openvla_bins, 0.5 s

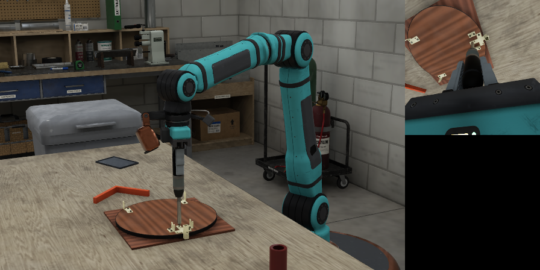R -65 90 1610, 1 97 23, 24 22 -95, 31. Camera 644, -2 -97 -23

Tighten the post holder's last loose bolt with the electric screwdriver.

128 133 128 128 128 128 47
